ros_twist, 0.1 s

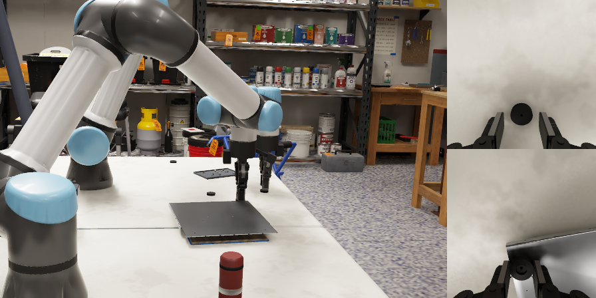R 505 132 57, 1 0 -100, -9 -100 0, 26. L 617 334 38, 0 0 -100, 9 100 0, 40. Camera 232 -1391 485, 14 97 -19, 99 -13 4

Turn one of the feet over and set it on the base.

right_twist: {linear: {x: 0.007, y: 0.000, z: -0.013}, angular: {x: 0.00, y: 0.00, z: 0.00}}
right_gripper: {position: 0.016}
left_twist: {linear: {x: 0.000, y: -0.003, z: -0.025}, angular: {x: 0.00, y: 0.00, z: 0.00}}
left_gripper: {position: 0.040}
